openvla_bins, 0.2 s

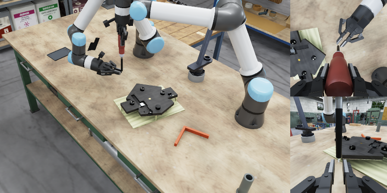R -159 -145 1663, 94 30 -16, -31 60 -73, 15. L -123 -297 1520, -9 76 64, -34 -63 70, 36. Camera 1063, 4 -77 -64

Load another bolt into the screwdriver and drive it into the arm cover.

119 122 133 131 126 131 45 138 130 123 128 128 128 79
